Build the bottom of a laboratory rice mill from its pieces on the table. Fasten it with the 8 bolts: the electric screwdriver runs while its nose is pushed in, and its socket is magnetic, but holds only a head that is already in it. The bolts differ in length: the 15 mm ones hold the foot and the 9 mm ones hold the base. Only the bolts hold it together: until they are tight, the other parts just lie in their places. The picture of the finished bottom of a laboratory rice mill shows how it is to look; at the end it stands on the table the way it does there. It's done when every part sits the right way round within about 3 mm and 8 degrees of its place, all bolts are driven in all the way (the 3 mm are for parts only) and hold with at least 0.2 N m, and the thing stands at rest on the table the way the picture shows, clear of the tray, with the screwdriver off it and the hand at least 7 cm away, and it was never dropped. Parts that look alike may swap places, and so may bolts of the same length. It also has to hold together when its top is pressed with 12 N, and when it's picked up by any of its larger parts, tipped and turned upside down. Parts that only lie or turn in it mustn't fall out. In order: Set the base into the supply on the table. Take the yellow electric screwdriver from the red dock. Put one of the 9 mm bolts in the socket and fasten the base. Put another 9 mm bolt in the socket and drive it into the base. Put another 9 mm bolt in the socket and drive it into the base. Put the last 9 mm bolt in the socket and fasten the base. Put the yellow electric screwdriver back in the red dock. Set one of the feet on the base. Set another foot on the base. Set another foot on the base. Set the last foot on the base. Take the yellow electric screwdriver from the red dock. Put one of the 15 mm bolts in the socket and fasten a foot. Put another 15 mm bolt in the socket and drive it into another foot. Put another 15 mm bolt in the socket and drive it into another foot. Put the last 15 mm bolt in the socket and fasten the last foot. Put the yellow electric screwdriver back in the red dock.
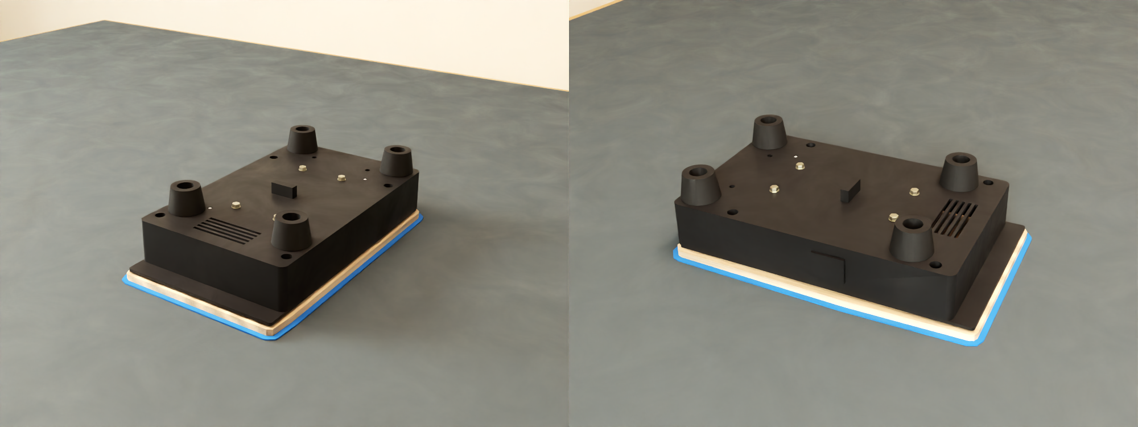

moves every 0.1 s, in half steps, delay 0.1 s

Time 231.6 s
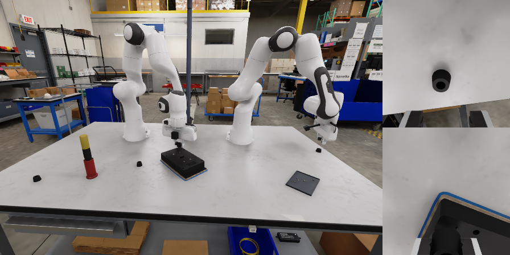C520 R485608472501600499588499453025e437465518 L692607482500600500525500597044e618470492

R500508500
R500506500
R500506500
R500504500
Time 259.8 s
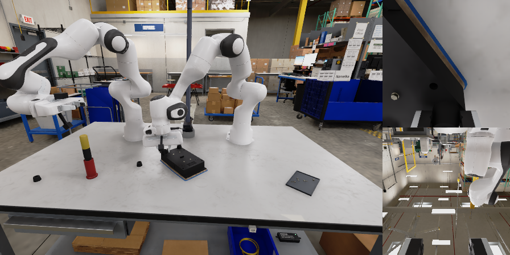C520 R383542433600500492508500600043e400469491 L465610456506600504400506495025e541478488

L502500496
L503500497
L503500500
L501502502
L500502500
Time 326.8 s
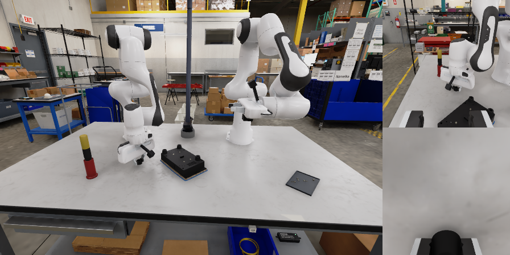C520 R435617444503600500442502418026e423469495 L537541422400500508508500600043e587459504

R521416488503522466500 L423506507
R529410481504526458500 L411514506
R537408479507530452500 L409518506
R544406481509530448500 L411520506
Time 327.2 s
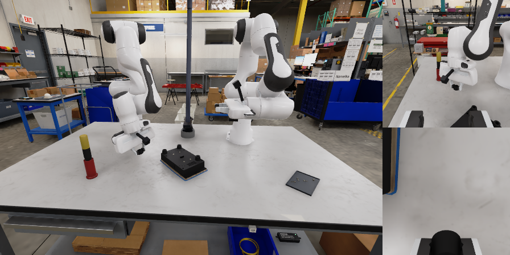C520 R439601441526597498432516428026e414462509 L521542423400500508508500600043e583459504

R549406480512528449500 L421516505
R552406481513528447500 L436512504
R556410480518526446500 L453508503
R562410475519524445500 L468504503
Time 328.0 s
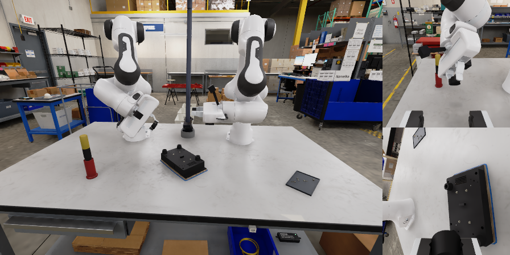C520 R462564433583555494446577467026e409458525 L500546425400500508508500600043e578460500

R582428476526512447500 L500500500
R583436478527510449500
R574448480524506454500
R560462484519504461500
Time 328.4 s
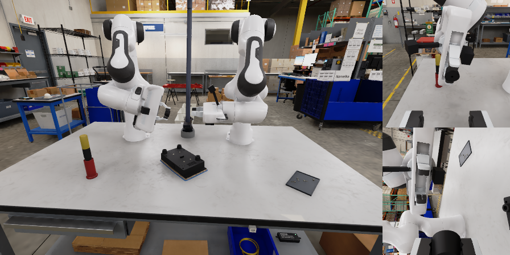C520 R479548428597523493476596487026e410458520 L500546425400500508508500600043e578460500

R545476489514504470500
R530488493512502480500
R517494496507500489500 L500500500
hold
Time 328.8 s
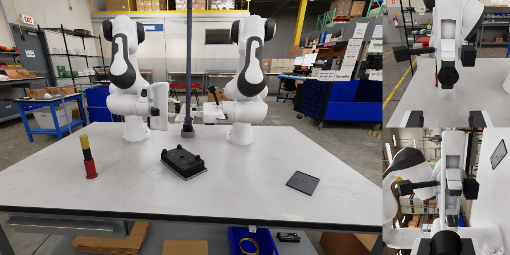C520 R489543426600502492498600499026e412460514 L500546425400500508508500600043e578460500

R503500500500500497500
hold
R500500500
hold
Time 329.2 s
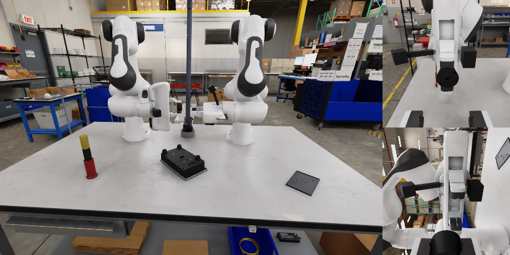C520 R490543425600499492501600500026e412460512 L500546425400500508508500600043e578460500

hold
hold
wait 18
R500500500506500501500
R500500500516500500500
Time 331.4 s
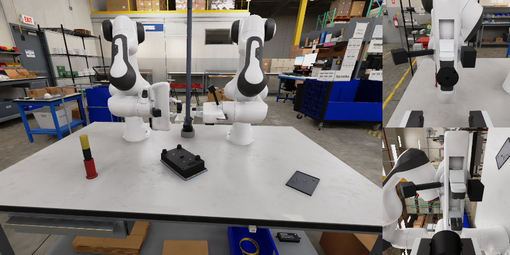C520 R490542425600500492500600500026e412460513 L500546425400500508508500600043e578460500

R500500500530500499500
R499500498541500497500
R499500498554500497500
R499500498564500496500
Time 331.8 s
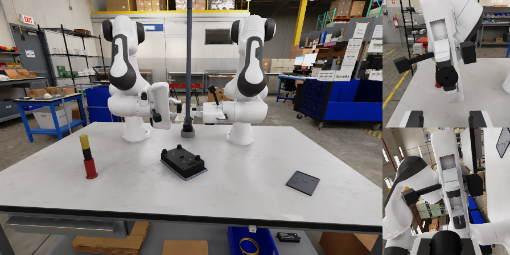C520 R490542425600500492502597525026e412460513 L500546425400500508508500600043e578460500

R500500500563500494500
R502500499555500494500
R500500500539500496500
R500500500524500498500
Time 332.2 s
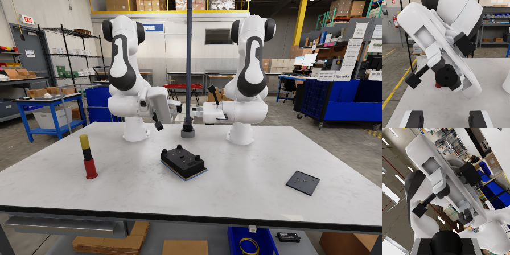C520 R490542425600500492505577564026e412460512 L500546425400500508508500600043e578460500

R498500501513500500500
R500500500
hold
R500500500500500500500
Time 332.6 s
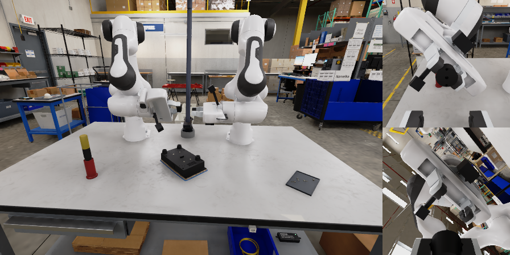C520 R490542425600500492506571570026e412460513 L500546425400500508508500600043e578460500

hold
R500500500
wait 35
R500502500498500501500 L503500500
R500506500492500506500 L512502498497500497500
R500514500481500511500 L526504497492500491503
R500522500468498518500 L545510494489500483500
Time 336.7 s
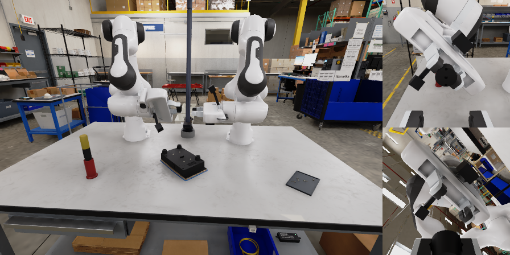C520 R490543425600502492504573569026e412460513 L501546425400501508508501600043e578460500

R500532500456496526500 L565516493486500477495
R501542502444492533500 L583522491483502473500
R503550500435488538500 L593528487479504468489
R502554499431482542500 L598536484478506464500
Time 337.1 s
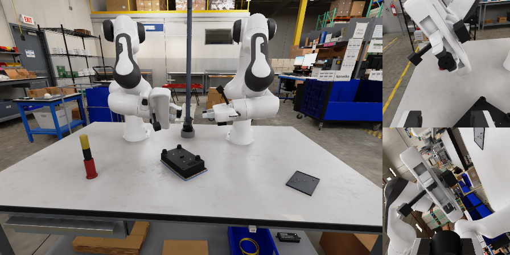C520 R490549425598516493488590542026e413460513 L514549423402516507509510599041e581459505

R500554497429478543500 L599540485478508464497
R503554500431472542500 L602540491479508463500
R504556502434468542500 L603540493479508463497
R503554503435462544500 L601540487479510463500
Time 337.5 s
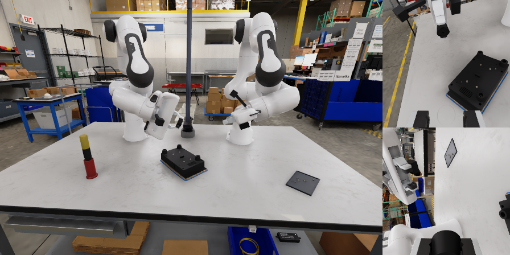C520 R490561425591542494458590489026e415461511 L535557420409541507517522596032e584458508

R503554503439458543500 L601542484481512461497
R503554503441454541500 L601544487481514461500
R503554503445450540500 L602544488481514461496
R503550503448446541500 L603544487484514462500
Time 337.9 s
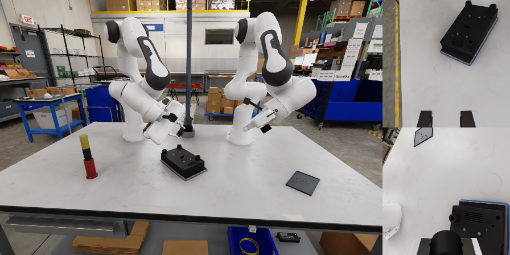C520 R490572425576565495447557438026e418462508 L556566418424564506532530590026e586458508

R503550503451442541500e530512483 L602542485484516462497
R501554502456438541500 L602544485486516462500
R500556500461436540500 L603544487486518462497
R500556500465434539500 L602544488486518462500
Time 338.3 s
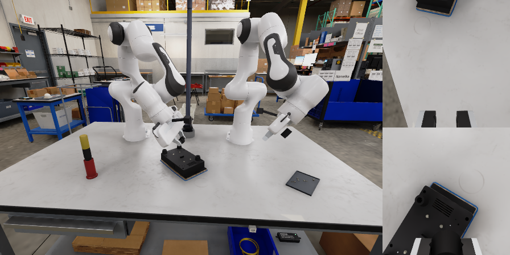C520 R491583425555583497471515405026e424465504 L578575415444583504550529582019e587459504

R501554502468430540500 L600544489488518461497
R501552502474428540500 L597548492491518461500
R498550501479428538500 L596550493491520461497
R498548501485430536500 L591552494492520462500
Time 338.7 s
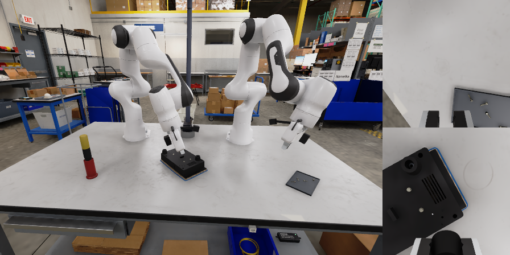C520 R491594425531595498522491403026e430469498 L600584413468595503567520572013e589460499

R496544501490434532500 L580548493493518467500
R497536500493444526500 L567546493494514471500
R496528498497458521500 L550540492496510477500
R497520500499474514500 L533530496499508483500e497514468
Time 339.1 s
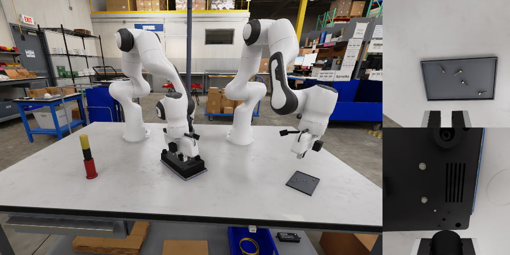C520 R490603425508600500567494426026e436474495 L617594411491600501579506561010e592463490

R498512501499486508500 L519518497500504490503
R500504500500494503500 L507508499499502496500
hold
L499500498499500498496
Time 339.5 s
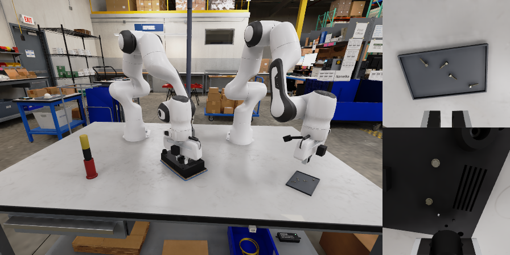C520 R490606425501600500577499436026e438476494 L622598411499600501581500558013e592465486

hold
L500500500
hold
hold
hold
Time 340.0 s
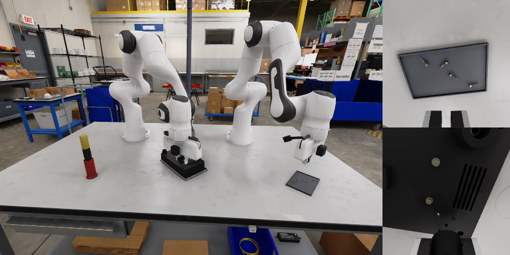C520 R490606425501600500577499436026e438476494 L622598410500600500581500558008e591465486

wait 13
R503506500e510504502
R503512500498498501500
R503516500
R500516500
R500514500
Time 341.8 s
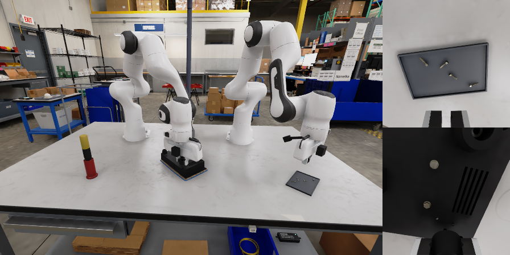C520 R491608425500600499577499436026e440477493 L622598410500600500581500558008e591465486

R500512500
R500508500
R500506503
R498504501
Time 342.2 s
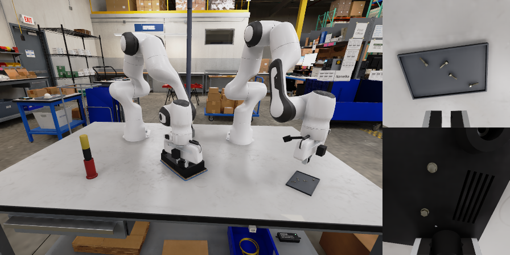C520 R491610425500600499577499436026e441478492 L622598410500600500581500558008e591465486

R498506501
R500508503
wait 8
R498504504
R495502504
R497502503
R499502498
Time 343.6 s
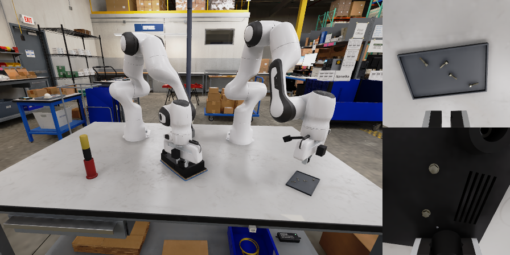C520 R490610426501600499577499437026e441478492 L622598410500600500581500558008e591465486

R500502497
R503502497
R503500500
R503500503
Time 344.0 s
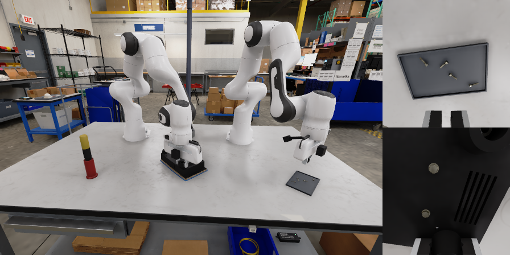C520 R490611425500600499577499436026e441479492 L622598410500600500581500558008e591465486

R501500504
R498500504
R497502503
hold
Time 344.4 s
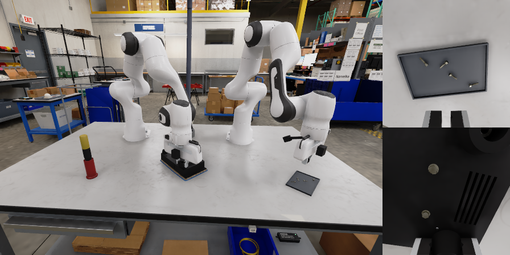C520 R490611426501600499577499436026e441478492 L622598410500600500581500558008e591465486

R498504501
hold
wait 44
R500504500502500499516
hold
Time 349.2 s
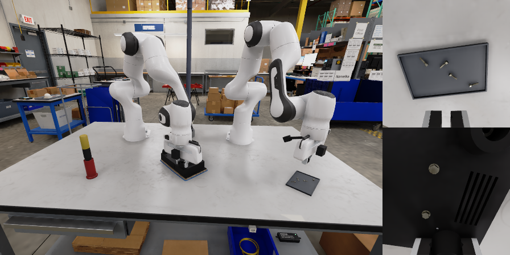C520 R490611426501600499577499437026e441478492 L622598410500600500581500558008e591465486

R500504500500500500500
R499500498
R499498498
R500492500
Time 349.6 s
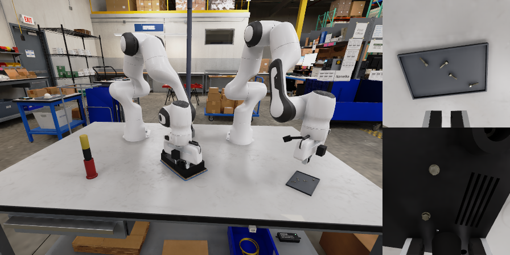C520 R490611426501600499577499437042e441479492 L622598410500600500581500558008e591465486

R501484502
R497472503500502500500
R490460500500506500500
R477446501500510500500
